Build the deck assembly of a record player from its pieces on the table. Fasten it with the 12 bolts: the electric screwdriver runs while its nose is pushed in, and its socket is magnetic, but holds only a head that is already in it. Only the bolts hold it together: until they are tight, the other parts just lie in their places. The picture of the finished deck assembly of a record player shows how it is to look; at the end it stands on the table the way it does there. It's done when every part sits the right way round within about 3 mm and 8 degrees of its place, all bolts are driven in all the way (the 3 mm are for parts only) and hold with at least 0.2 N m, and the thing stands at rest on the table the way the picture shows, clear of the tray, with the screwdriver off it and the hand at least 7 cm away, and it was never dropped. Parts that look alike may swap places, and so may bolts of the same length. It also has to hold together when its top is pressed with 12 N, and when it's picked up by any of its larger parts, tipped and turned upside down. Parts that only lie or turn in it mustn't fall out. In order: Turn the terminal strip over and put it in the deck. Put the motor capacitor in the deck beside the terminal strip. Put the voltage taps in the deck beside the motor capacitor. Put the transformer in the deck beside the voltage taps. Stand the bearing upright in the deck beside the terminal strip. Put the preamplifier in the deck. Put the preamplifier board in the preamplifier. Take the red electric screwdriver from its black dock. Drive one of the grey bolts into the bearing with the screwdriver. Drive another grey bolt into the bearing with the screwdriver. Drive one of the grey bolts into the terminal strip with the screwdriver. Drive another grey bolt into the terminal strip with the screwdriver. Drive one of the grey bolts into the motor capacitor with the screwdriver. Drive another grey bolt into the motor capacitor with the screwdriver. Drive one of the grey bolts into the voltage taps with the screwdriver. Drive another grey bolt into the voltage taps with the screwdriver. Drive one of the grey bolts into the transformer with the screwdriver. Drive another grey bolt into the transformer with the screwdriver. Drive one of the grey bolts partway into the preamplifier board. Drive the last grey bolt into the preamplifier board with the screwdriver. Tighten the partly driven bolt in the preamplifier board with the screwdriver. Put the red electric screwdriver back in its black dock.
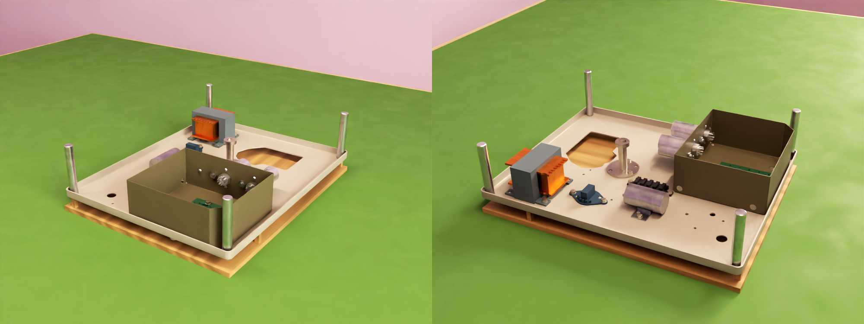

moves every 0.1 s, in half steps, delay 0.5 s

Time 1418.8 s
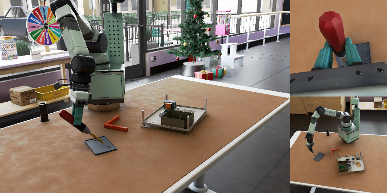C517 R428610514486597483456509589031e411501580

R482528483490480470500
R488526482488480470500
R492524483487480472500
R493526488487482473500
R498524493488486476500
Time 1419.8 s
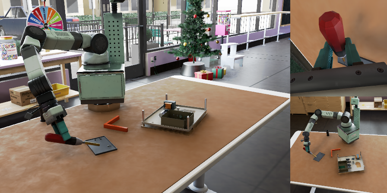C517 R419624505543586472442550565031e369534588

hold
hold
hold
hold
hold
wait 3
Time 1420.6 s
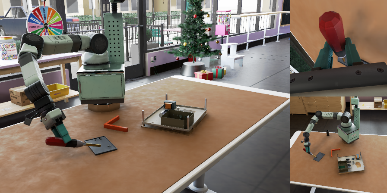C517 R420626505549582470443555561031e365542590

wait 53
R502500501
R509500505
R514502508
R518504511
R518504511
R516504511
R512504510
R508504508
R509500507
R507500504
R505500504
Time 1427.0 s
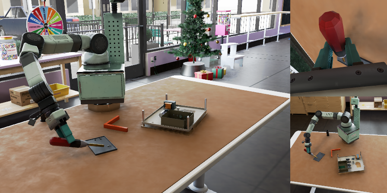C517 R423628507549582470443556561031e366541590

R503500503
R505500504
R507500506
R507500506
R507496506
